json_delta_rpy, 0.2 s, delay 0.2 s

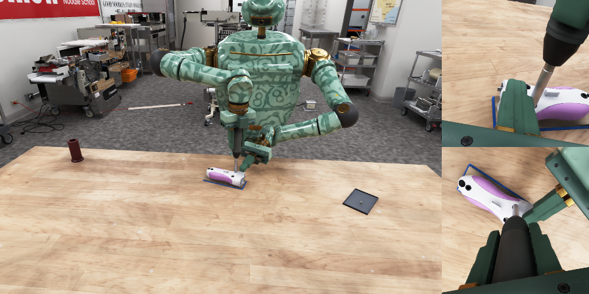R 488 -82 913, 0 0 -100, -50 87 0, 32. L 494 -55 821, 84 -49 -24, -50 -87 0, 0. Base. Camera 1326 -76 1326, -89 -6 -45, -8 100 1

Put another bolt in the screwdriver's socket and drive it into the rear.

{"right": {"position": {"x": 0.8, "y": 0.3, "z": -0.6}, "grip": 0.20}, "left": {"position": {"x": 3.2, "y": -1.1, "z": -3.3}}}
